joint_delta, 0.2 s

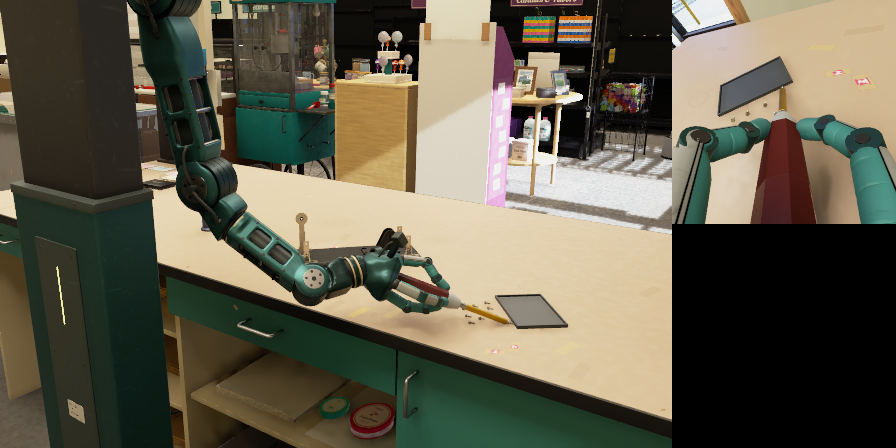R joints 72 4 53 130 -57 5, 328 -417 52, 52 -76 -40, -68 -9 -72, 24, tips 0 -21 152, 18 11 152, -16 9 152. Torso joints 728. Base. Camera -717 -969 543, 76 58 -28, 60 -80 -1

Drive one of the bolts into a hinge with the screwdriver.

R499505495499503501485t498526486i475490486m525476480
